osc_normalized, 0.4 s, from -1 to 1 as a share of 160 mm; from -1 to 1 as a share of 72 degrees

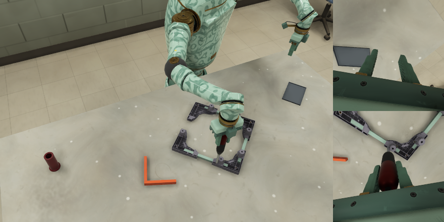R 546 -572 187, 1 -1 -100, 50 86 -1, 32. L 521 199 151, 0 -1 -100, 0 100 -1, 46. Base. Camera 774 -1204 1086, -41 51 -75, 78 63 0

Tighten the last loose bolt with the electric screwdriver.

[-0.003, -0.005, -0.007, 0.000, 0.000, 0.000, 1.00, 0.000, 0.000, 0.000, 0.000, 0.000, 0.000, 0.17, 0.000, 0.000, 0.000]
